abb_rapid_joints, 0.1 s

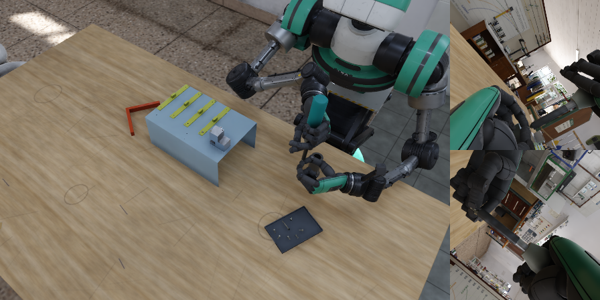R joints 75 13 -52 113 11 -72 -48, 603 60 322, 98 -19 -10, 17 97 -15, 0, tips 16 49 120, 24 46 124, 5 37 119, -10 39 73, -22 37 71. L joints 25 23 -9 108 106 -43 31, 544 60 206, -11 -97 22, -99 11 0, 0, tips 18 -38 106, 19 -51 108, 7 -44 67, -10 -42 59, -22 -40 54. Torso joints 157. Base. Camera 1146 260 1013, -50 -38 -78, -60 80 -1
T_ROB_R: MoveAbsJ [75.5,13.5,-51.8,113.3,10.6,-71.8,-47.9], vmax, fine, tool0;
T_ROB_R: g_MoveTo 0.0;
T_ROB_R: Set_thumb [15.6,49.5,120.4];
T_ROB_R: Set_index [23.7,45.9,124.1];
T_ROB_R: Set_middle [4.8,37.3,118.8];
T_ROB_R: Set_ring [-9.6,38.9,73.5];
T_ROB_R: Set_little [-21.9,37.4,71.1];
T_ROB_L: MoveAbsJ [24.6,22.7,-8.7,107.7,105.7,-43.1,30.9], vmax, fine, tool0;
T_ROB_L: g_MoveTo 0.0;
T_ROB_L: Set_thumb [17.9,-38.5,106.2];
T_ROB_L: Set_index [19.4,-51.0,107.9];
T_ROB_L: Set_middle [6.6,-44.2,66.9];
T_ROB_L: Set_ring [-10.4,-42.0,59.4];
T_ROB_L: Set_little [-21.7,-40.4,54.1];
Set_torso [156.6];
Set_base [0.0,0.0,0.0];

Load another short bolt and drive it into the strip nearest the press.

T_ROB_R: MoveAbsJ [75.9,11.8,-52.7,112.7,6.8,-75.4,-45.7], vmax, fine, tool0;
T_ROB_R: Set_thumb [29.8,77.4,102.7];
T_ROB_R: Set_index [14.0,21.2,108.6];
T_ROB_R: Set_middle [3.9,31.6,114.3];
T_ROB_R: Set_ring [-9.6,40.2,65.6];
T_ROB_R: Set_little [-20.5,39.2,59.7];
T_ROB_L: MoveAbsJ [24.5,22.7,-8.6,107.8,105.8,-43.1,30.8], vmax, fine, tool0;
T_ROB_L: Set_thumb [18.2,-41.3,104.4];
T_ROB_L: Set_index [20.1,-48.2,105.9];
T_ROB_L: Set_middle [6.6,-44.2,67.0];
T_ROB_L: Set_ring [-10.5,-42.1,59.2];
T_ROB_L: Set_little [-20.6,-40.1,53.5];
Set_base [0.0,-0.1,0.0];
